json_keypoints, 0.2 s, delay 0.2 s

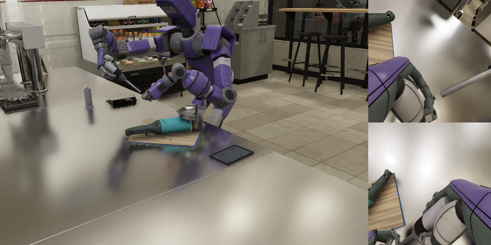R 615 -56 233, -43 61 -66, 81 -5 -58, 29, tips 15 24 124, 24 67 125, 6 68 125, -10 43 55. L 536 42 113, 4 -87 -49, -88 -26 39, 0, tips 18 -39 106, 19 -51 108, 6 -45 63, -10 -43 56. Base. Camera 1675 1262 572, -72 -60 -34, -64 77 -2
{"right": {"points": [666.5, -129.5, 312.5, 594.7, -54.6, 247.3, 634.7, -57.2, 218.9], "thumb": [15.0, 23.6, 124.3], "index": [24.1, 67.3, 125.4], "middle": [6.3, 68.2, 125.0], "ring": [-10.1, 43.2, 55.3]}, "left": {"points": [531.3, 146.5, 171.8, 527.6, 39.7, 116.4, 545.2, 45.0, 108.7], "thumb": [17.6, -39.0, 106.3], "index": [19.1, -51.1, 108.2], "middle": [6.4, -45.0, 62.6], "ring": [-10.0, -42.7, 56.1]}, "base": [0.0, 0.0, 0.000]}

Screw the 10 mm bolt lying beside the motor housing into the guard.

{"right": {"points": [663.2, -125.0, 310.5, 597.6, -50.5, 241.1, 625.3, -52.3, 221.4], "thumb": [18.7, 52.7, 114.8], "index": [21.3, 49.5, 119.5], "middle": [5.9, 53.8, 119.3]}, "left": {"points": [531.0, 147.6, 172.9, 527.3, 40.7, 117.5, 545.0, 46.0, 109.7], "thumb": [18.7, -52.0, 98.3], "index": [21.9, -39.1, 99.9], "middle": [6.4, -44.5, 62.8], "ring": [-9.9, -41.9, 56.7]}}
